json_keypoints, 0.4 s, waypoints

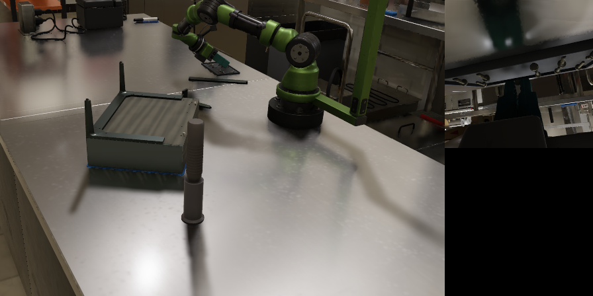R -51 -496 27, -80 16 -58, -20 -98 0, 6. Camera 977 1098 604, -49 -75 -44, -85 52 5
{"arm": {"points": [45.1, -515.7, 96.6, -48.3, -483.5, 27.3, -53.5, -509.0, 27.3]}}

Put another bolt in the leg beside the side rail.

{"arm": {"points": [159.8, -469.4, 151.7, 93.3, -446.0, 54.0, 92.4, -465.9, 51.9]}}
